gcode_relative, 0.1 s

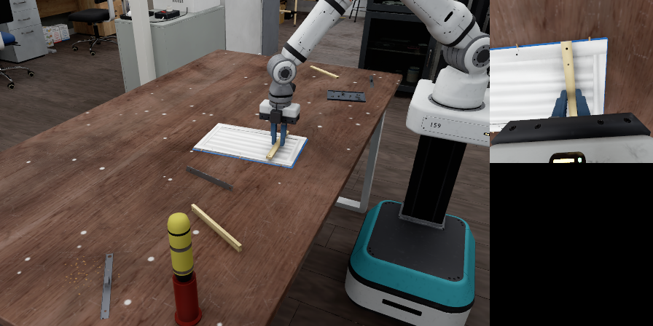R 408 -461 28, 0 0 -100, -9 100 0, 16. Base. Camera 1450 -61 603, -77 -38 -51, -44 90 0

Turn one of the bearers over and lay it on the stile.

G91 G1 X0.2 Y0.4 Z-0.4 A0.0 B0.0 C0.0 S0.0
